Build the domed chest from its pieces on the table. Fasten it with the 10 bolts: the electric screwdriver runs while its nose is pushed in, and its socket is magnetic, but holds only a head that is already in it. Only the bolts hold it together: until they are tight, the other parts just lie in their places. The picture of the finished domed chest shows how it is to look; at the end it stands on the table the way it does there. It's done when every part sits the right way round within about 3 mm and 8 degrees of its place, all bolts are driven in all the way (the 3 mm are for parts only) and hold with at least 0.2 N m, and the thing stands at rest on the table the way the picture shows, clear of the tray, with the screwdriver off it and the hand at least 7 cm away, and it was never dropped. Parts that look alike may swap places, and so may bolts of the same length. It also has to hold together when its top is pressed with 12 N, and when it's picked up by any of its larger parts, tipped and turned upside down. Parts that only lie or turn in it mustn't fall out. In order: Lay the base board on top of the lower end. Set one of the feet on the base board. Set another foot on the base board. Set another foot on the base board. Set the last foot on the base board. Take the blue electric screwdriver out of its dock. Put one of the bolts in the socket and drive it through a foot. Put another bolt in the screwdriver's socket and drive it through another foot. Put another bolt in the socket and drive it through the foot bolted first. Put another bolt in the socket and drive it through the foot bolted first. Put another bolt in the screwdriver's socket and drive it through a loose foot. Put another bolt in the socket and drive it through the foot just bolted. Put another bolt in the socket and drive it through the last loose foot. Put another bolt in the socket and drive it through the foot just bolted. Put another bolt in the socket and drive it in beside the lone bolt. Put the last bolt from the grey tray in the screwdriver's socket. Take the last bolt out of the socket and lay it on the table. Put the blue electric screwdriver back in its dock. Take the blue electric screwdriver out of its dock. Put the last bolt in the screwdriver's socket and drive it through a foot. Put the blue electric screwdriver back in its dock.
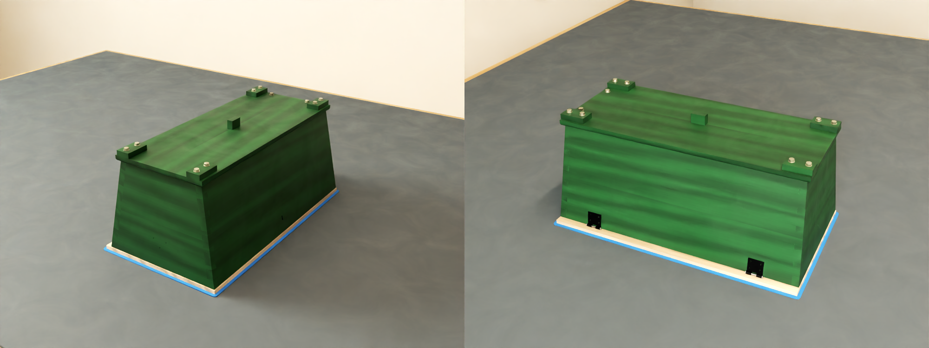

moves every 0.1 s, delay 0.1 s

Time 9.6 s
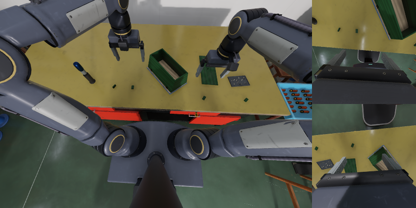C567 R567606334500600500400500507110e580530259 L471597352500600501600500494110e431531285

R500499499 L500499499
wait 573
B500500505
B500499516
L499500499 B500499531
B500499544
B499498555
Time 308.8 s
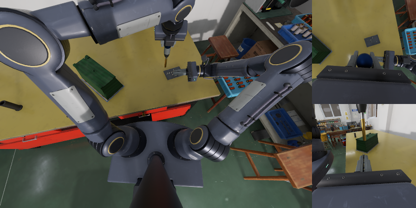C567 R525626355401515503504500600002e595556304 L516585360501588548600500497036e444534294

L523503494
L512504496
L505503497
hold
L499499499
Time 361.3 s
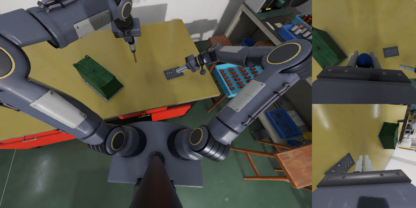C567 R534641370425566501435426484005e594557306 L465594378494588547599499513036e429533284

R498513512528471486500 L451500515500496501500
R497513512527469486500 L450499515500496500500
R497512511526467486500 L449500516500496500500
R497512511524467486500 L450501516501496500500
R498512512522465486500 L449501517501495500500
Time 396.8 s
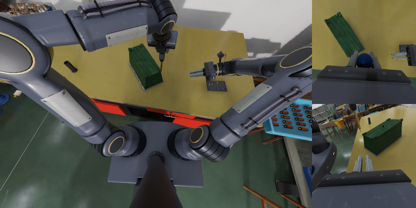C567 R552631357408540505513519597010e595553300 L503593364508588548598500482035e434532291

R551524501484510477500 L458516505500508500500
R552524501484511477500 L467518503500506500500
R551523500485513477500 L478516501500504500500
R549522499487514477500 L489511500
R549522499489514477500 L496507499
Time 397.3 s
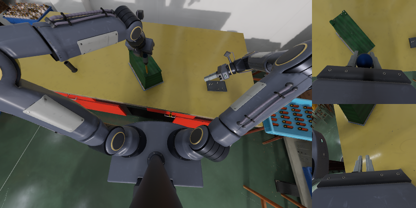C567 R580644358433575503544535583010e591551302 L484602367515588546595500470035e425531283

R552523500490515477500
R552522501491516478500
R553522501492517477500
R551522501494517477500
R546524501496516479500
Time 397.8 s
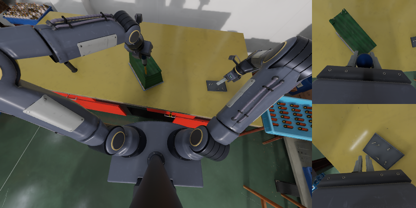C567 R609657359471596501578523558010e588553308 L483604367514588546595500470035e424531284

R540527501498514482500
R527527500499509487500
R516524499499505492500
R507518499500503496500
R502511498
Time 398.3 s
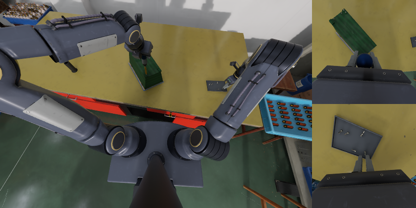C567 R627670359499600500592501540010e586561317 L483604367515588546595500470035e424531284

R499504498
hold
hold
hold
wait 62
R499499501 L499499499
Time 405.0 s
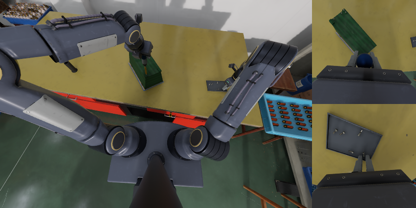C567 R628673359500600500592500538010e586563318 L483604367515588546595500470035e424531284

R498500502 L499500499
R497501504500499500500 L498501498
R496502506 L497502498
R497502505500499499500 L498502498
R498503503 L498502498
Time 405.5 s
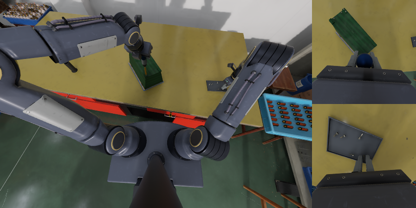C567 R627674361500600500592500539010e585564319 L482605367515588546595500470035e424531283

R499504501 L499501499
R499504499 L499501500
R499503499 L500501500
hold
L499500500
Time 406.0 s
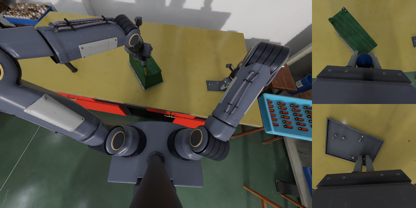C567 R627677362501600500592500540010e585565320 L482607367515588546595500470035e424532284

L499500500
L499500500
L499500499
L499500499
L499500499
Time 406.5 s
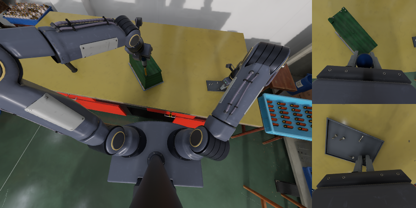C567 R627677362501600500592499540010e585565320 L482608367515588546595500470035e424532285

L499500499
hold
L499499498
hold
hold
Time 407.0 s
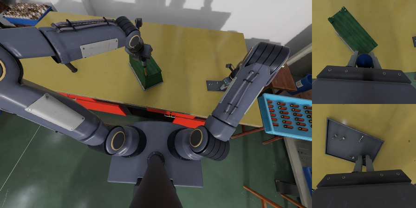C567 R627677362501600500592499540010e585565320 L482608367515588546595500470035e424532285

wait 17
L500499499
hold
L499500499
L499500498
L499500498
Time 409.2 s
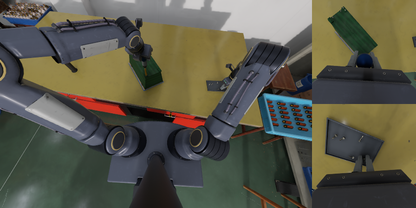C567 R627677362501600500592499540010e585565320 L482608367515588546595500470035e424532285

L499500498
L499500499
L499500499
hold
L499500498
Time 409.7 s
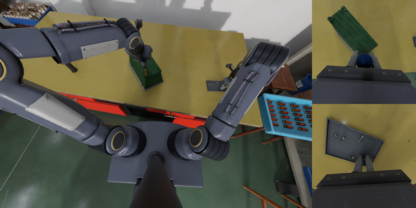C567 R627677362501600500592499540010e585565320 L482609367515588546595500470035e425532285

hold
L500500499
hold
hold
hold
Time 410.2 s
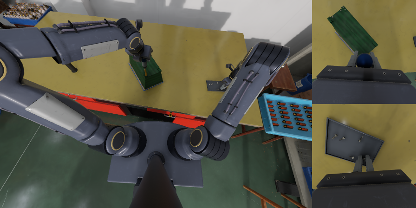C567 R627677362501600500592499540010e585565320 L482609367514588546595500470035e425532285

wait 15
L499501499
L499502499
L499503499
L499504499
L499504499
hold
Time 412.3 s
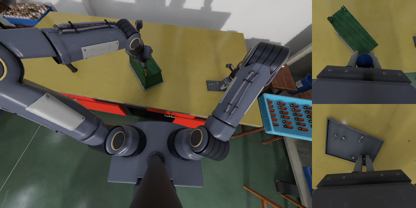C567 R627677362501600500592499540010e585565320 L482610367514587546595500470035e425532285

L499504499
hold
hold
hold
hold
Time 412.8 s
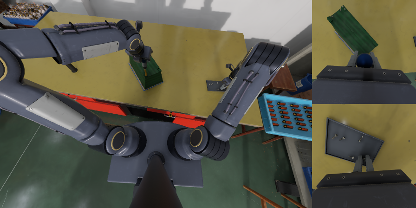C567 R627677362501600500592499540010e585565321 L482610367515587546595500470035e425532285

hold
L499504499
hold
L499504499
L500504499
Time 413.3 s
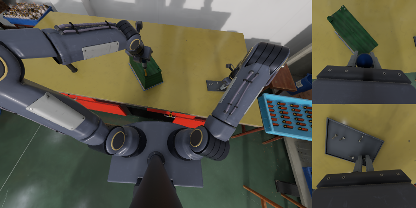C567 R627677362501600500592499540010e585565321 L482611367515587546595500470035e425532286

L500505499
hold
hold
R500500500500500500496 L499504499
hold
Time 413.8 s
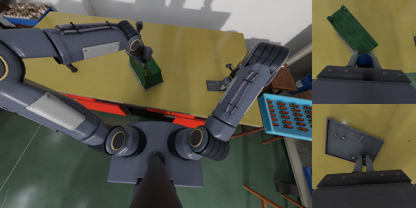C567 R628675358501600500592499539010e586564317 L483609364515587546595500469035e425530283

R499499499 L499505499
hold
hold
R500499500
R500499501
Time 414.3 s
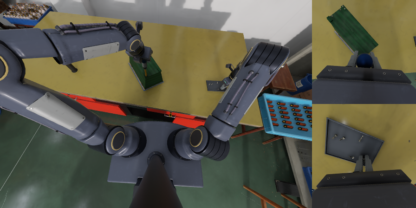C567 R628675358501600500592500539006e586564317 L483609364515587546595500469035e425530283

R500499502
hold
R499500501 L499505499
R499500500500500500504
hold
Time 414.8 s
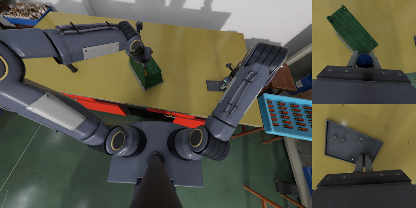C567 R627677363501600500592500540006e585566321 L482611367514587546595500470035e425532286

hold
hold
R500499498 L499505499
R501498497
R501498495
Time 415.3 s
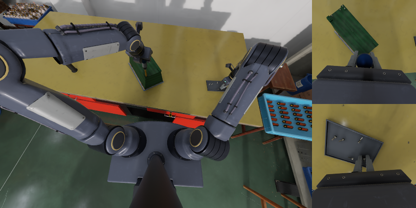C567 R627677363500600500592500540010e585566321 L482611367515587546595500470035e425532286

R502499494
R502500494
R501500495 L500505499
R501499497
hold
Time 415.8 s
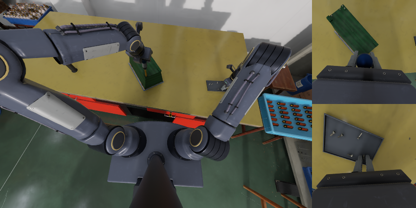C567 R629675356500600500592500539010e587564316 L483610364515587546595500469035e425530283

L499505499
hold
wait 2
R499500499
hold
hold
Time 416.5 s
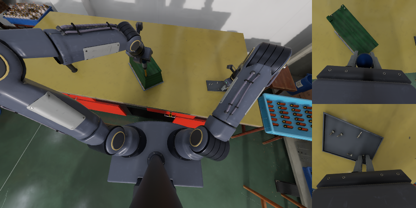C567 R629675356500600500592500539010e587564316 L483610364515587546595500469036e425530284

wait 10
R499499500500500500490
hold
hold
hold
hold
R499494499
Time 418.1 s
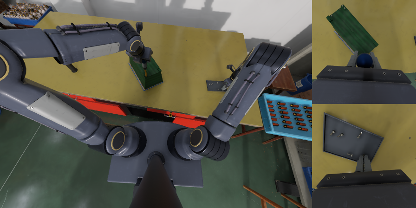C567 R629675356500600500592500539002e587564316 L483610364515587546595500469036e425530284

R498486500500499501500
R490476500501497504500
R481469499501494508500
R468469499502490513500
R458472499503487517500
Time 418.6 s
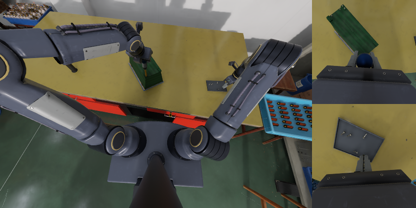C567 R625666356494600501590505543002e586558312 L483610364515587546595500469036e425530284

R452475498504485519500
R447478497505484521500
R445479497506484521500
R445479497508485521500
R444478498510485522500
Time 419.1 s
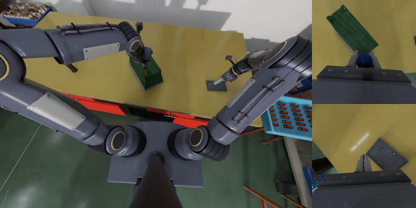C567 R599653355460592503569528567002e588550303 L483610364515587546595500469036e425530284

R446478498510486522500
R447478499511487521500
R448478499513488521500
R448478498514489521500
R447477498514490522500
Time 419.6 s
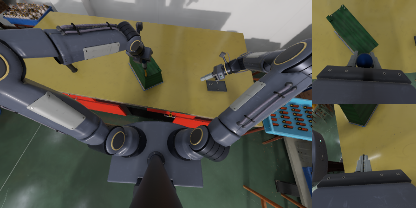C567 R570641355427569505536532587002e591549298 L483610364515587546595500469036e425530284

R449476498515491521500
R449476498516492521500
R449477497516493520500
R451479497515495519500
R455484498513497516500
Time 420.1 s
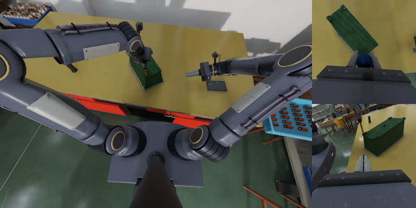C567 R542629354406534505511514598002e595551298 L483610364515587546595500469036e425530284

R461490500509498511500
R472494500505499506500
R483498499503499503500
R493500499
hold
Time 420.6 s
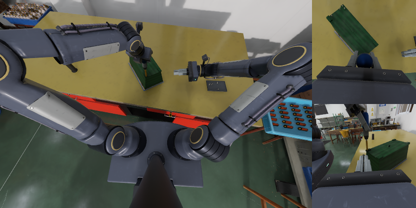C567 R524624354401516505505500600002e595555302 L483610364515587546595500469036e425530284

hold
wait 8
L499503499
L500496499
L502487499
L508474498500499500500
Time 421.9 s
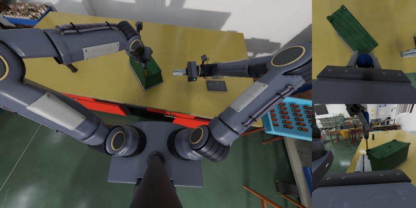C567 R523626358401515504504500600002e594557306 L482611367515588546595500470036e425532286

L517461496500497500500
L529462493500495500500
L540469492500493500500
L545475492501492500500
L548477492501491500500
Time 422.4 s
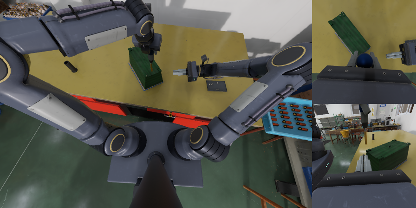C567 R523626357401515504504500600002e594557306 L494595365511588546597500477036e430531288

L547480492501491499500
L544484493500492499500
L536489494500493500500
L527495495501495500500
L516499496
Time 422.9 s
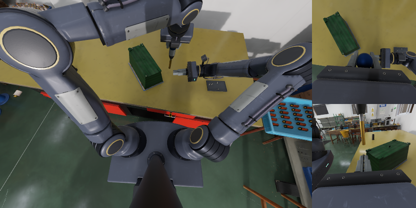C567 R523626357401515504504500600002e594557306 L518586362504588548600500493036e447532297

L506502497500499499500
hold
R499499499 L499500499500500500500
hold
hold
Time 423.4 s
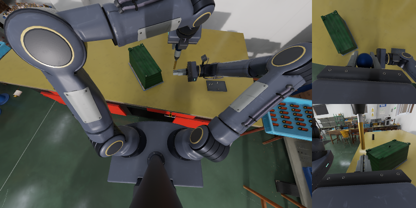C567 R523626357401515504504500600002e594557306 L523586361503588548600499495036e451533298

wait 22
L499499498
L499501498
L499503498
L499505499
L499505499
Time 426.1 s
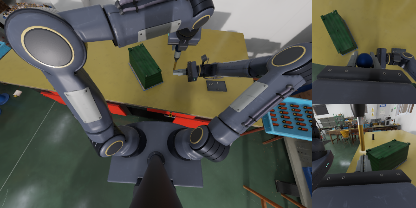C567 R523626357401515504504500600002e594557306 L523588361503588548600500495036e451533298

L499505499
L498503499
L499501499
L499500499
hold
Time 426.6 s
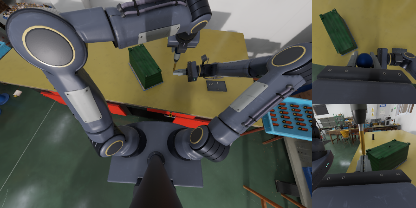C567 R523626357401515504504500600002e594557306 L523590361503588548600500495036e451533298

L498499498
hold
L499499498
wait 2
L500499499
hold
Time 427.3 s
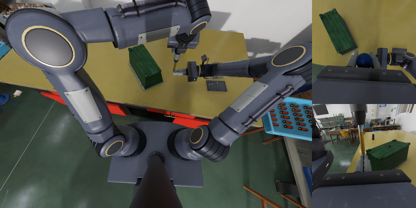C567 R523626357401515504504500600002e594557306 L523591361503588548600500495036e451533298

L498499499
L498500499
L498501498
L499502498
L499501498
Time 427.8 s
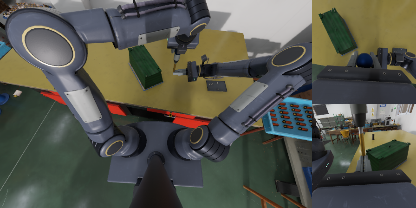C567 R523626357401515504504500600002e594557306 L523592361503587548600499495036e451533298

L499502498
L499502499
L499502499
hold
R499497499 L499501499
L499499499
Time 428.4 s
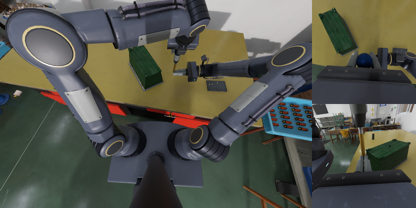C567 R523626357401516504504500600002e594557306 L523592361503587549600500495036e451533298

L499498499
L499498499
L499498499
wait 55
R499500499500500500514
R499500499500500500508
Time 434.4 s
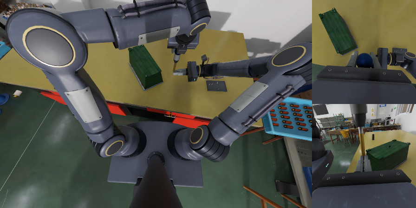C567 R523626357401515504504500600002e594557306 L523591361503588548600500495036e451533298

hold
hold
hold
R499499499
hold
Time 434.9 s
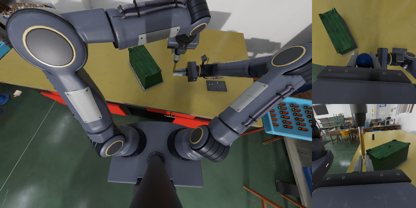C567 R523626357401515504504500600009e594557306 L523591361503588548600500495036e451533298

hold
R503498499 L499498499
R509497499 L498497499
R519498498504500498503 L492497500500501500500
R531500498510498495503 L483497502500503500500
R539504498518495491503 L471499505500505500500
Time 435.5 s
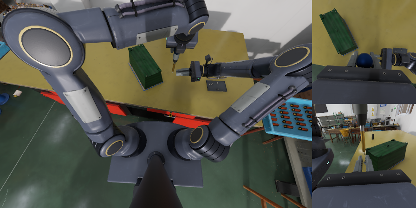C567 R529625357402517505504495600009e595556304 L521591361503588548600500494036e450533298

R540510499526493487503 L461502508500506500500
R539514500532490483495 L453506510500508500500
R537517500535487481500 L450508510500509500500
R534519500535484481500 L451510510500508500500
R532518500535481481500 L452511511500508500500
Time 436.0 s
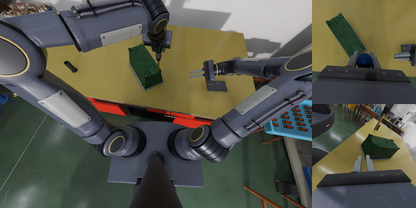C567 R551632357409542503478446581012e598554298 L499594367510587547598500480036e434531291

R532517500533479481500 L457513510500507500500
R533517500532477481500 L465516507500506500500
R533517500530475481500 L478515503
R532517499528473481500 L489511501500501501500
R533517499527471481500 L496506500
